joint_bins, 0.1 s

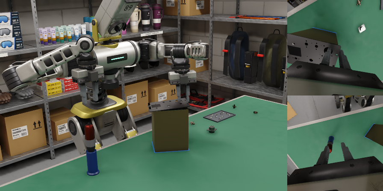R joints 90 72 -63 122 -74 113 -126, 332 -300 1031, 0 0 -100, 0 100 0, 38. L joints 90 29 -80 99 -91 100 -147, 444 92 961, 5 1 -100, 60 80 4, 25. Torso joints 360. Base. Camera 1398 -946 1420, -73 62 -30, 66 75 -4

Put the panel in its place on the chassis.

128 128 128 128 128 128 128 88 128 128 128 128 128 128 128 0 128 128 128 128
